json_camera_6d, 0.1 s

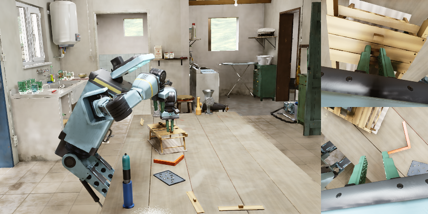R -7 13 1706, 4 86 52, 83 26 -50, 32. L 59 143 1924, 3 98 21, -96 9 -28, 17. Base. Camera 1416, -3 -98 -20
{"right": {"position": [-0.007, 0.013, 1.706], "rotation": [0.559, -0.448, 0.698, 0.828, 0.261, -0.495], "gripper": 0.032}, "left": {"position": [0.059, 0.143, 1.924], "rotation": [0.292, 0.191, -0.937, -0.956, 0.087, -0.280], "gripper": 0.017}, "base": [0.000, 0.000, 0.000]}

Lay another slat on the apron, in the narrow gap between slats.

{"right": {"position": [-0.007, 0.013, 1.706], "rotation": [0.559, -0.448, 0.698, 0.828, 0.261, -0.495], "gripper": 0.032}, "left": {"position": [0.060, 0.145, 1.923], "rotation": [0.290, 0.191, -0.938, -0.957, 0.086, -0.278], "gripper": 0.032}, "base": [0.000, 0.000, 0.000]}
